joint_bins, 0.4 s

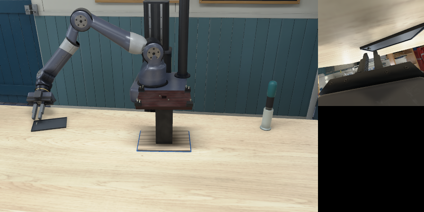R joints 74 68 69 71 60 51, 386 -489 32, 82 10 -56, -12 99 0, 17. Torso joints 466. Base. Camera 1507 201 649, -90 -10 -43, -11 99 -1

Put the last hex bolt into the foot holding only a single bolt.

128 131 128 129 127 125 40 128 128 128 128
